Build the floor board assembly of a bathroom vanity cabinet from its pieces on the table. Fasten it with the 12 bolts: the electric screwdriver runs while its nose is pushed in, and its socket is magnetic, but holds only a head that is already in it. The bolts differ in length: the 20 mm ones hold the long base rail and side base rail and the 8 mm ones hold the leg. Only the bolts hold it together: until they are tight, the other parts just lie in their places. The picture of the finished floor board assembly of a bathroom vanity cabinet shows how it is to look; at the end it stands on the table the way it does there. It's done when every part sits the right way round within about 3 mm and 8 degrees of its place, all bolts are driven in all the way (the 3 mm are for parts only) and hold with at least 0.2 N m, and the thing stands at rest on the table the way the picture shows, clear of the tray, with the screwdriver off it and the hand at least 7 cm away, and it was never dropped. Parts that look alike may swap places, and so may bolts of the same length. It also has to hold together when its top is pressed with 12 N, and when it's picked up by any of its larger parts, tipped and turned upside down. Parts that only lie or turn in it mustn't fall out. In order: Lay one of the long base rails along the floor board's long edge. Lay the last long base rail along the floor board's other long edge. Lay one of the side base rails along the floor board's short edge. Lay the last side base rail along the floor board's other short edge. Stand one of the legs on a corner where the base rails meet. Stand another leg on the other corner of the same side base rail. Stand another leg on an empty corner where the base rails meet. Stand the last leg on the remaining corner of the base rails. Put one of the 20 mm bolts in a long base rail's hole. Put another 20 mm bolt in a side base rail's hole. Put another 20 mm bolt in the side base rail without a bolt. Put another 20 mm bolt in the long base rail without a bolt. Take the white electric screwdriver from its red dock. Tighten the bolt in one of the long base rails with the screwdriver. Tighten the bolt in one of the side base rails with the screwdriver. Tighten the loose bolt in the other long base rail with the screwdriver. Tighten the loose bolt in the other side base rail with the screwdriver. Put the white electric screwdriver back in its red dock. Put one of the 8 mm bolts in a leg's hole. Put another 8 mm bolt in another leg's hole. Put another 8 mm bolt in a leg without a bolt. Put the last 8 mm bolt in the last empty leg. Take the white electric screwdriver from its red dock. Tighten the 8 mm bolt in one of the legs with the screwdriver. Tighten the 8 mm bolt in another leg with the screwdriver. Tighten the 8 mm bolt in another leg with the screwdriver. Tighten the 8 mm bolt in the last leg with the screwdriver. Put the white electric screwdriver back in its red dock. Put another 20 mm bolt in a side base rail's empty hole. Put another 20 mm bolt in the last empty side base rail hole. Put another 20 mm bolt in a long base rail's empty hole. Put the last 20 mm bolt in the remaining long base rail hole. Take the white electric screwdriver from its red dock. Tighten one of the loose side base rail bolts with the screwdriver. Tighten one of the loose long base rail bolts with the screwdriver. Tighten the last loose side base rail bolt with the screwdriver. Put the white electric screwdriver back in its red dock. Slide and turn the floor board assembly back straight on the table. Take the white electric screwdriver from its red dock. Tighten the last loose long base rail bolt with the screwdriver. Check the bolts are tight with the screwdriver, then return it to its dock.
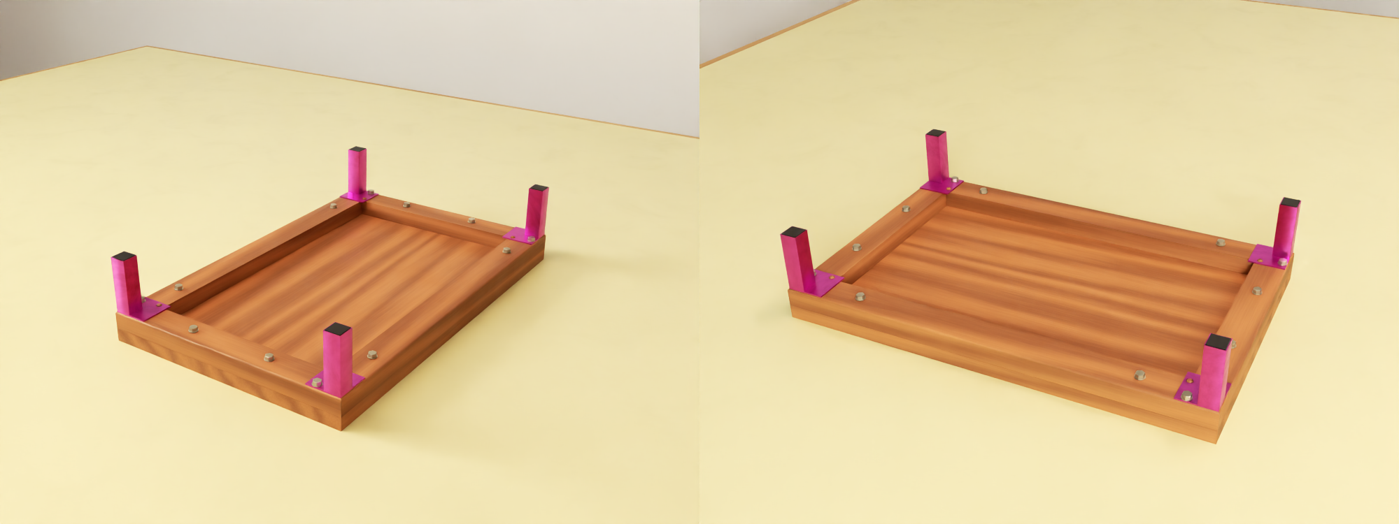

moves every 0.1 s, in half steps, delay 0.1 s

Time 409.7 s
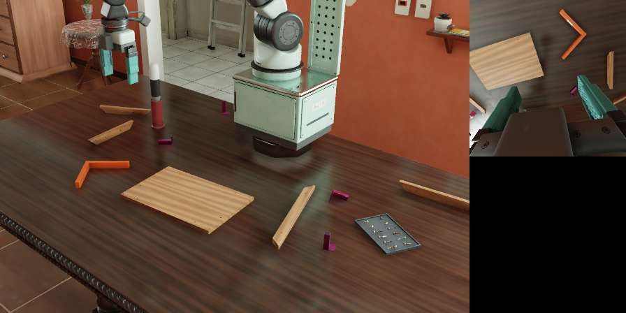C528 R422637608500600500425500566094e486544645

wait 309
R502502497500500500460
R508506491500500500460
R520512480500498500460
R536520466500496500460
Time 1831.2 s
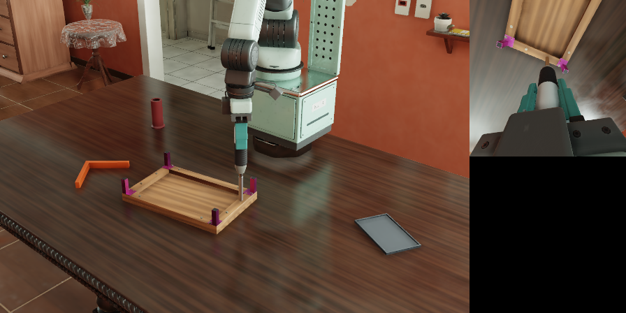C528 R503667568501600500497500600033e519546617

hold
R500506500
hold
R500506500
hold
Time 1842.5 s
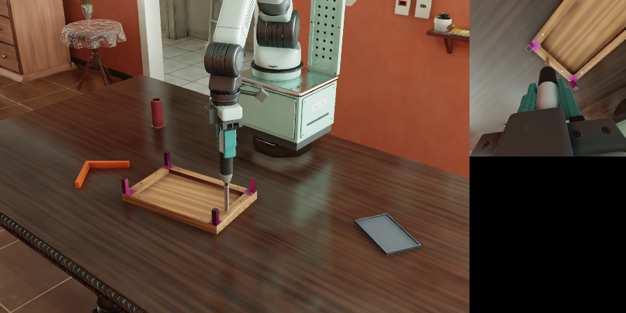C528 R494665554501600500465500594033e514552610

R500506500
R500504500
R500504500
R500506500
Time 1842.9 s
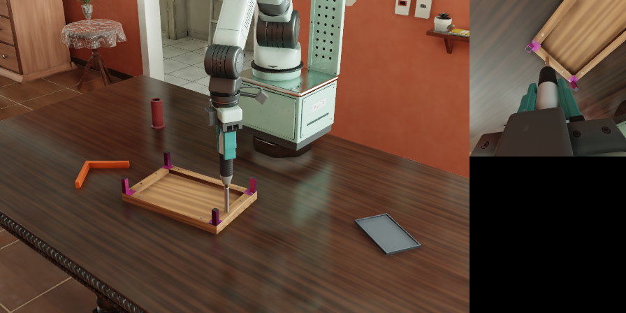C528 R494667554501600500465500594033e514553610

hold
R500506500
R500508500
hold
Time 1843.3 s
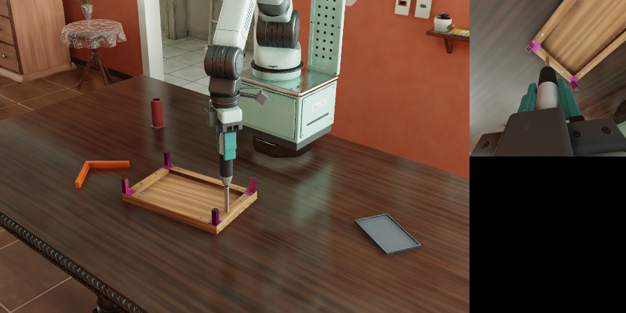C528 R494667554501600501465500594033e514553609

hold
R500506500
R500506500
R500508500
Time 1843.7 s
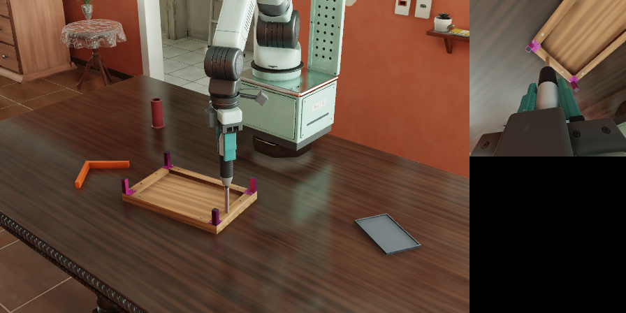C528 R494668554501600501465500594033e514553609

hold
hold
R500506500
R500508500
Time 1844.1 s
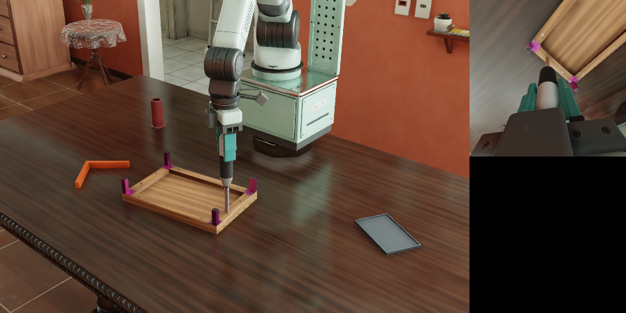C528 R494668554501600501465500594033e513553609

hold
hold
hold
hold
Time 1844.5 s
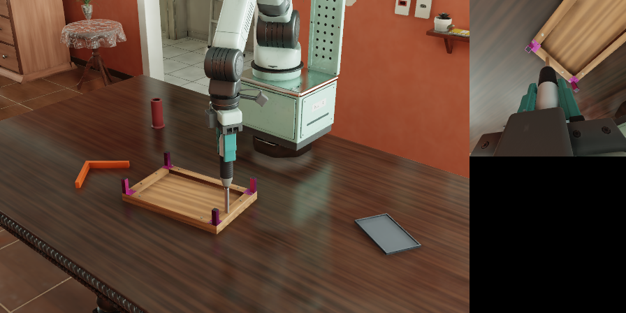C528 R494668554501600501465500594033e514553609

hold
hold
R500504500500496500500
R500496500500490500500
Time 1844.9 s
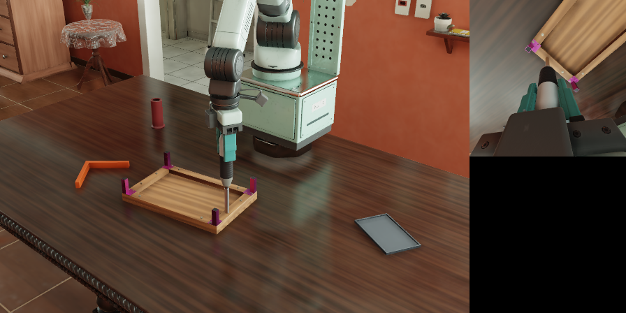C528 R494668554501600501464500593033e514553609

R499462502500488500500
R499420502499492502500
R498414499499496502500
R501446498500498500500
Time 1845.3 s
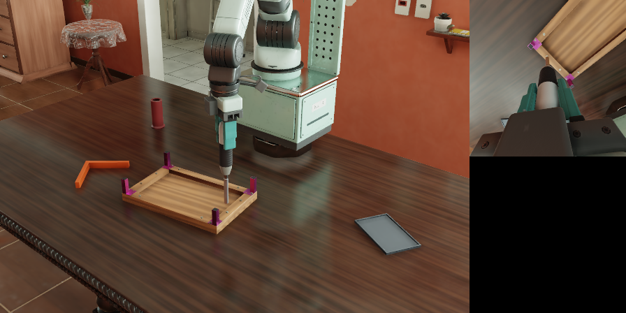C528 R493657554501600500459500591033e514550613

R503476499
R501490498
hold
hold
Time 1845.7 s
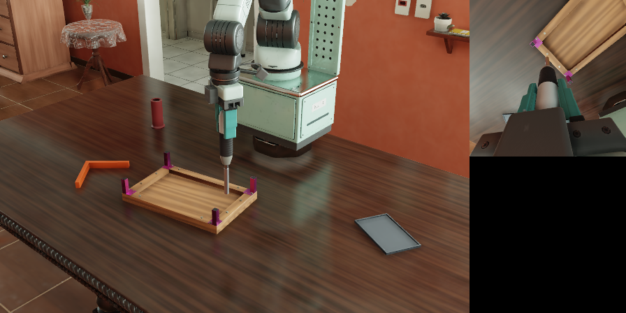C528 R494653554501600501458500591033e515547616

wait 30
R497498498500496500500
R492498495500490500500
R488500490500484500500
R482500484500478500500
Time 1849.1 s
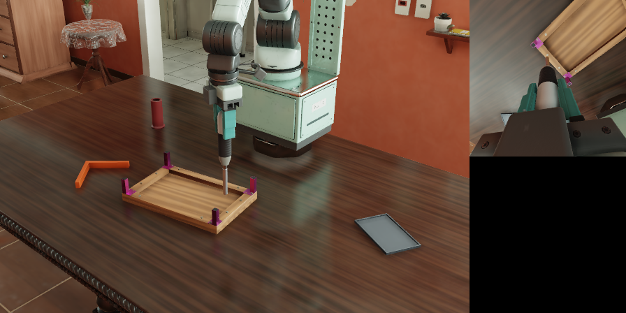C528 R493653553501600501454500589033e515547616

R475500479500472500500
R472500477500468500500
R470500476500464500500
R469502478500464500500
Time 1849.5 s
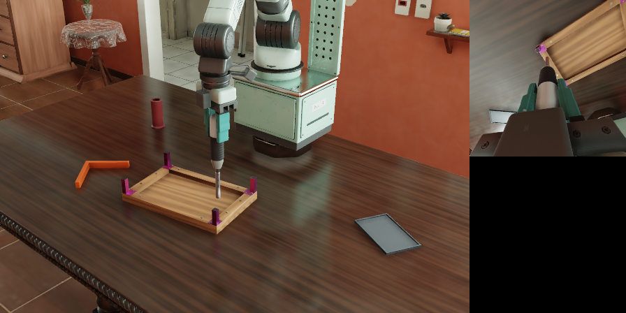C528 R487653549501600501436500577033e511550613

R474504478498468499500
R477508480498472499500
R487514484500480500500
R493524488500486500500
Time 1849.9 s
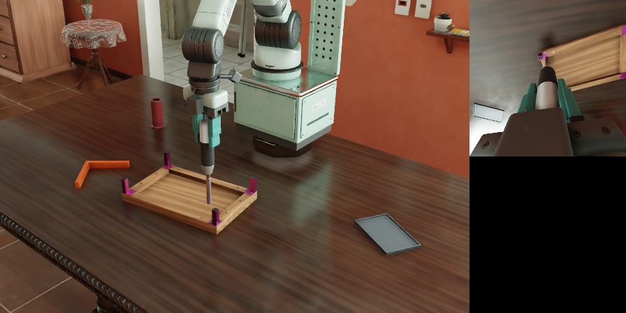C528 R482655545501600501421500561033e506555610

R498530492499492502500
R501534496
R505528496
R504524498
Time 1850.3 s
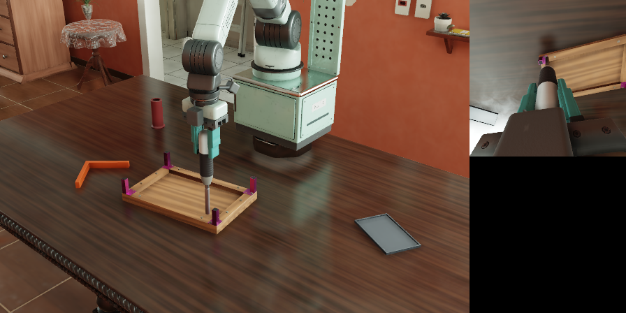C528 R482662543501600501418500557033e504558607

R504516498
R503510499
R501504498
hold
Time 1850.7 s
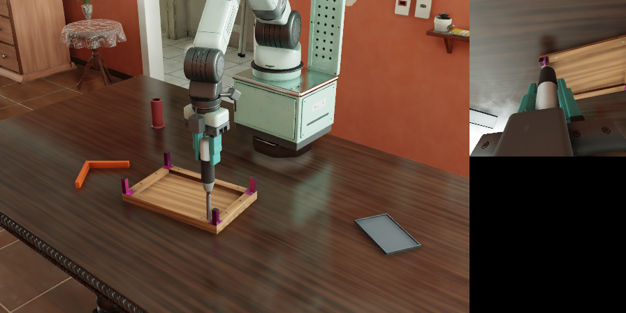C528 R483665543501600501418500557033e504560606

R500498500
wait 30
R501498498
R504498498
R506498499498500499500
hold
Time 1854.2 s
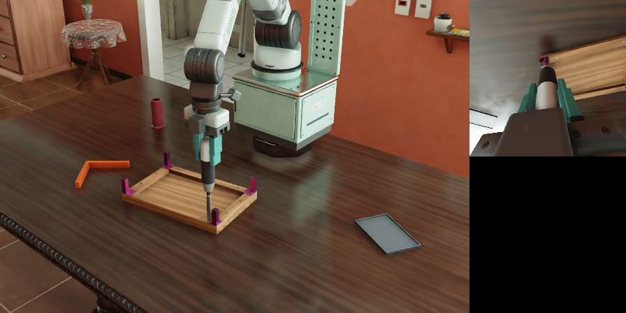C528 R483665543501600501418500557033e504560605

hold
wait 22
R500500500
R500504500
R500508500
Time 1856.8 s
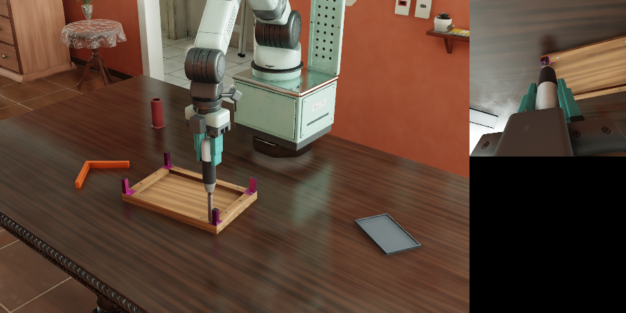C528 R483665543501600500418501557033e504560606

R500506500
R500504500
R500506500
hold
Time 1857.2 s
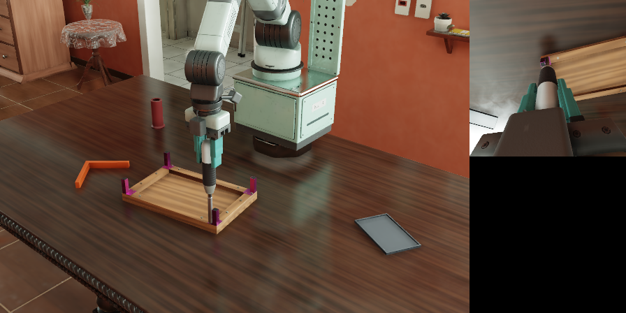C528 R483666543501600500418501557033e504561605

R500508500
hold
R500508500
hold
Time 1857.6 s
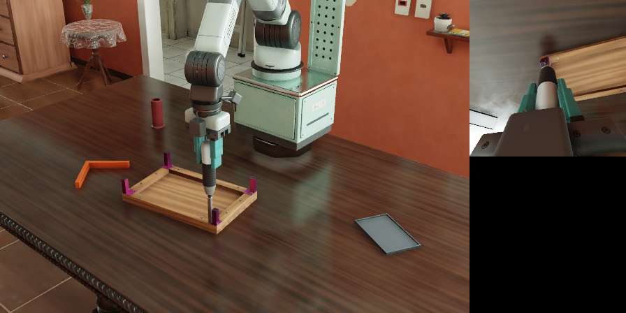C528 R483667542501600500418501557033e504561605

R502508501
R503508499
hold
R497508501
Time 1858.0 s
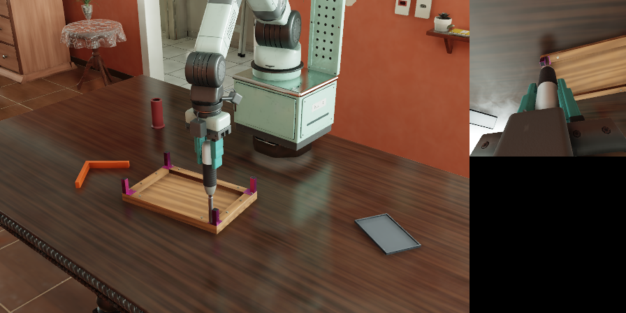C528 R484667542501600501418501557033e504561605

R503508499
R501508498
hold
hold
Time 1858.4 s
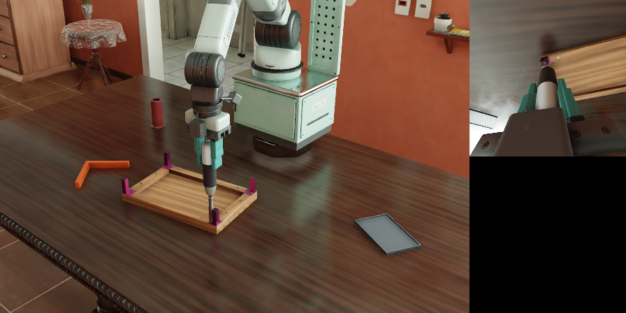C528 R483667542501600500418501557033e504561605

hold
R501508498
hold
hold
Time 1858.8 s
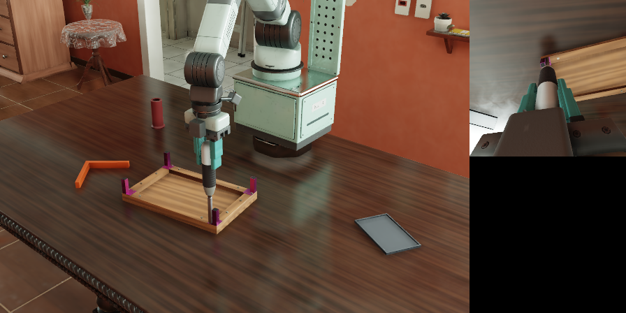C528 R483667543501600500418500557033e504561605

hold
hold
hold
R504510498
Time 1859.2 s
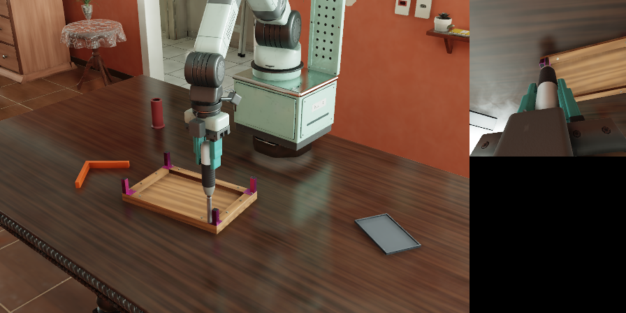C528 R483667543500600501418500557033e504561605

hold
R499508502
hold
hold
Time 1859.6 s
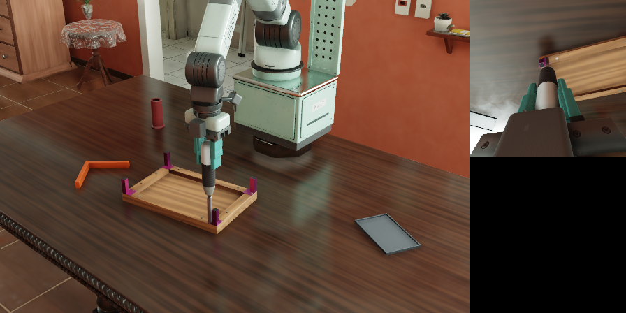C528 R483667543501600502418500557033e504561604

R499510502
hold
hold
R497508501
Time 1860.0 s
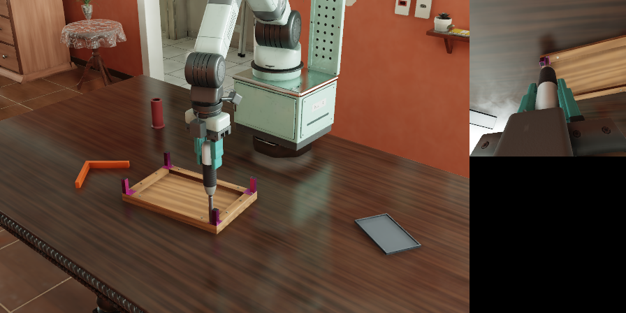C528 R484667542502600501418501557033e504561605

hold
hold
R497510501
hold
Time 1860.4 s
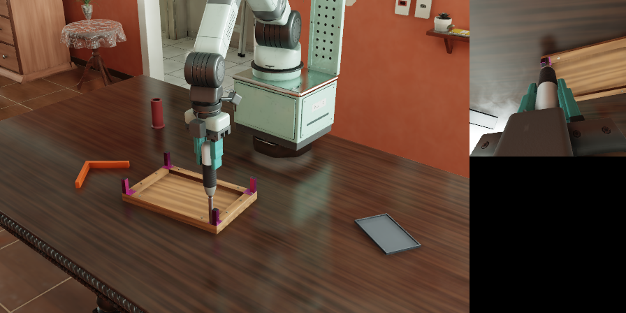C528 R483667542501600500418501557033e504561605

hold
hold
R497508501
hold
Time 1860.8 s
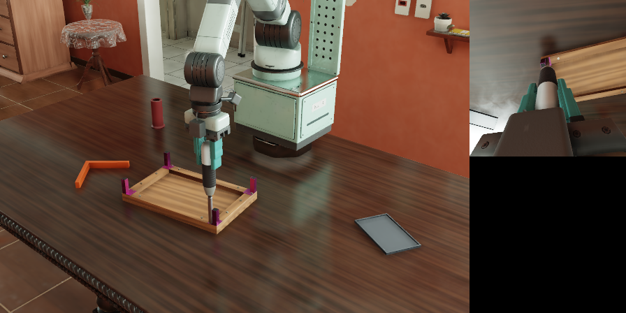C528 R483667542501600500418501557033e504561605

R501510498
R497510501
hold
hold
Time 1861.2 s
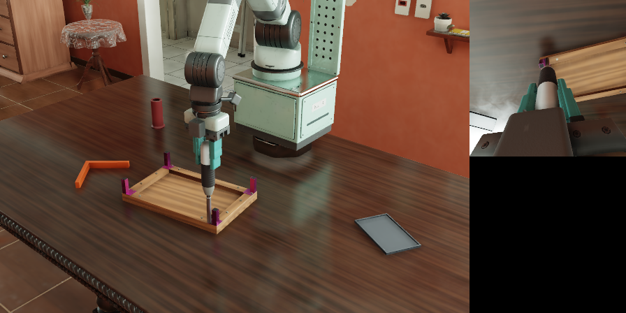C528 R483667543500600501418500557033e504561605

R497508498
R501508503
hold
hold
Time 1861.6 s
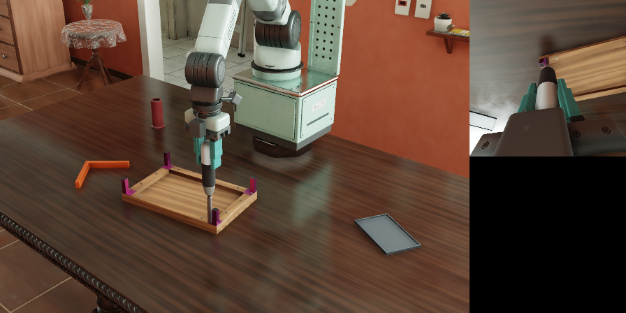C528 R483667543501600501418500557033e504561604

R499510502
hold
hold
hold
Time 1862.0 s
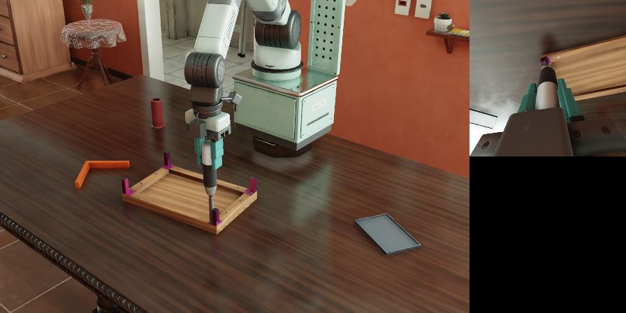C528 R483667542502600500418501557033e504561605

hold
Re503504495
hold
hold
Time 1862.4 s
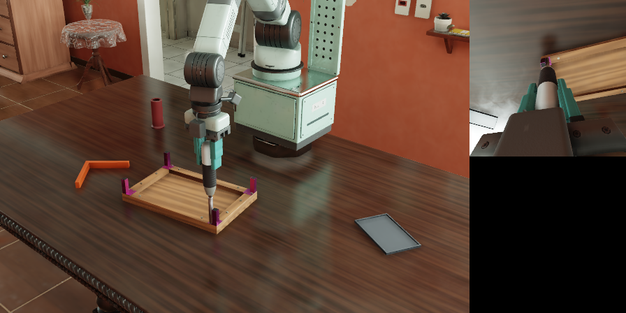C528 R483667542501600500418501557033e504561605

hold
R498508499
hold
hold
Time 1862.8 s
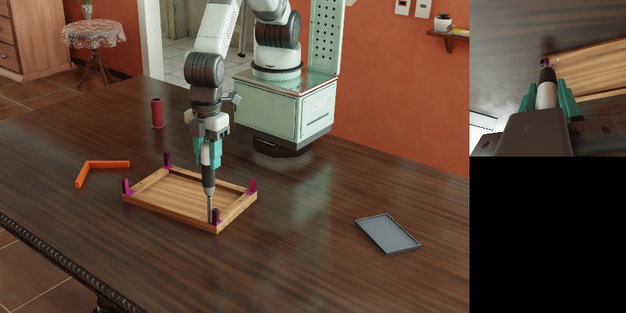C528 R483667543500600500418500557033e505561604

hold
R499510502
hold
hold
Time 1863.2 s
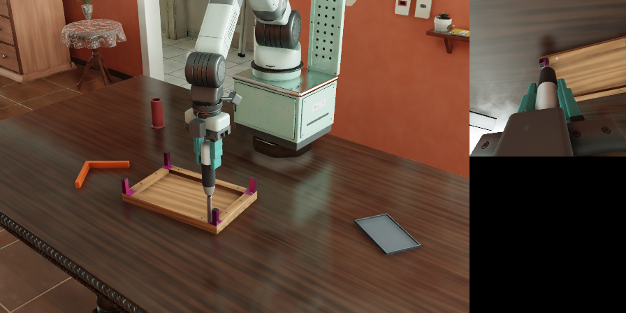C528 R483667543501600501418500557033e505561604

R499508502
R503508502
hold
hold
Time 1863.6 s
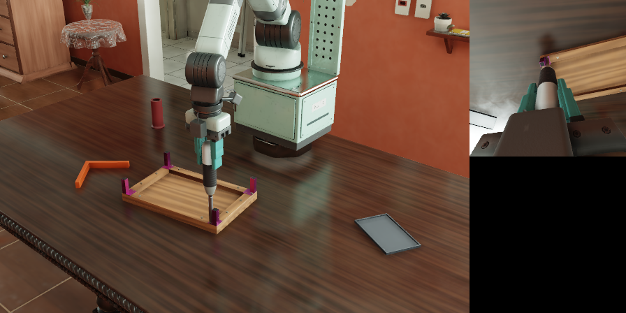C528 R484667542502600501418501557033e505561604

R503510502
hold
hold
hold
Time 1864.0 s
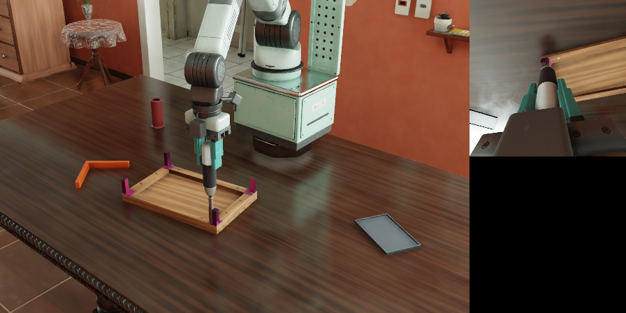C528 R483667542501600500418501557033e505561604

R503508499
hold
hold
R503510499
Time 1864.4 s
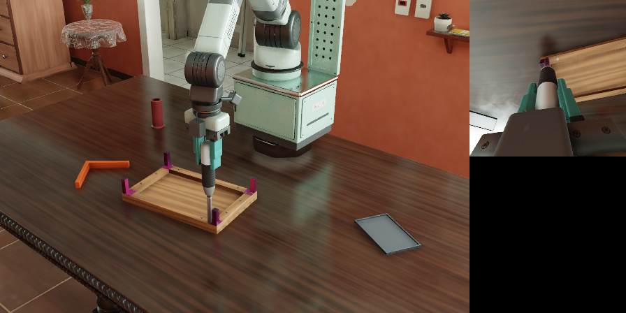C528 R483667543500600501418500557033e505561604

hold
hold
hold
hold
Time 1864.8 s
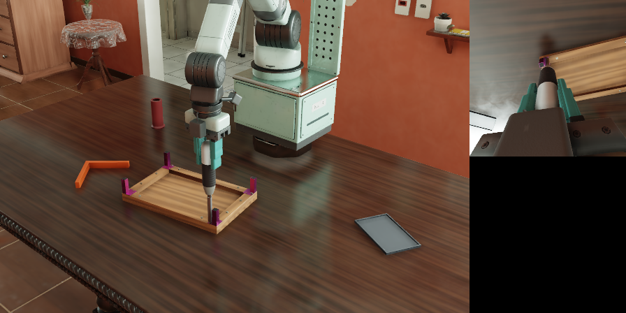C528 R484667543501600502418500557033e505561604

hold
hold
hold
hold
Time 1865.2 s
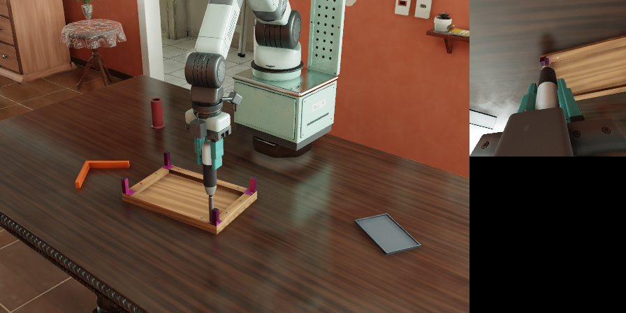C528 R484668542502600501418501557033e505561604

hold
hold
hold
hold
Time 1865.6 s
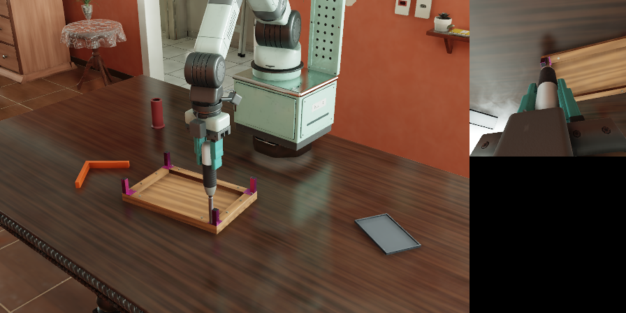C528 R483668542501600500418501557033e505561604

hold
hold
R501508503
hold
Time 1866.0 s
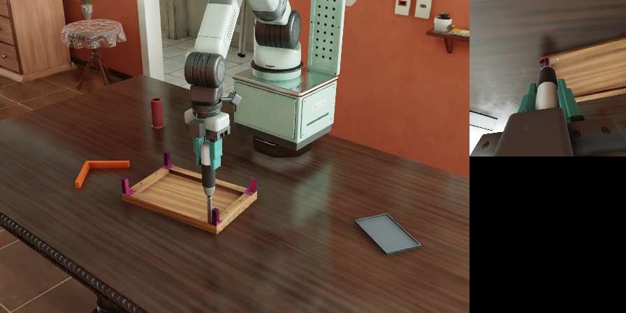C528 R483668543500600500418500557033e505561604

hold
hold
R503510499
R498510499
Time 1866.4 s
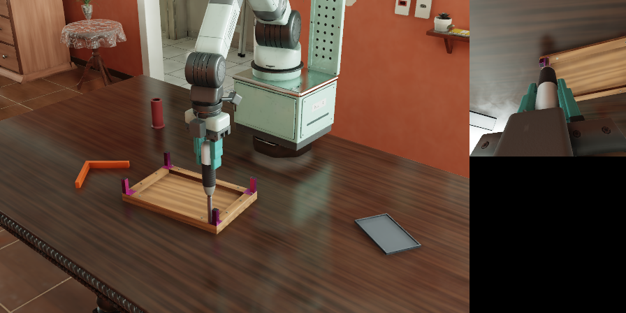C528 R483668543501600501418500557033e505561604

hold
hold
hold
R499508502
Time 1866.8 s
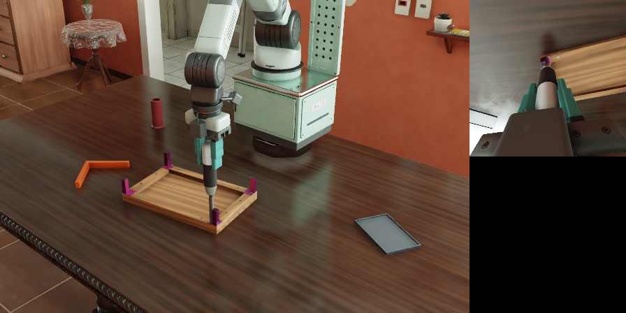C528 R483668542501600501418501557032e505561604

hold
hold
hold
R502510501
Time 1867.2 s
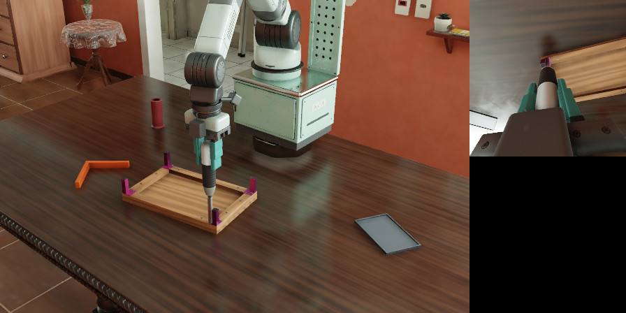C528 R483668542501600500418501557032e505561604

hold
hold
R501508503
hold
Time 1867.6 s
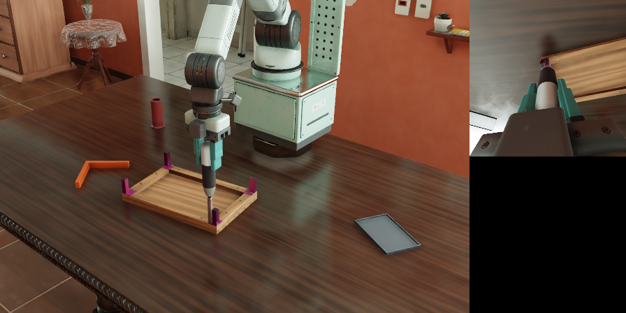C528 R483668542501600500418500557033e505561604

hold
R502508501
hold
hold
